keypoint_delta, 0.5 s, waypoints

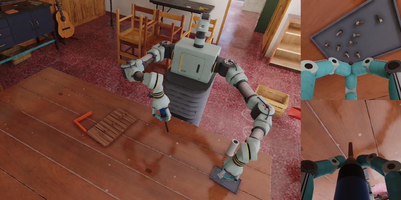R 139 773 787, 31 95 -8, 94 -29 16, 22, tips 0 -18 146, 17 9 146, -17 9 146. L 460 952 554, -17 98 4, 81 16 -56, 0, tips 0 8 131, 7 -4 131, -7 -4 130. Base. Camera 997, 5 64 77, 100 -8 0

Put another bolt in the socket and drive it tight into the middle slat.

R502505500514495501486504497t498518490i472486482m530486480 L456507552418477512457481529t500499499i498501498m501500499 B500500500
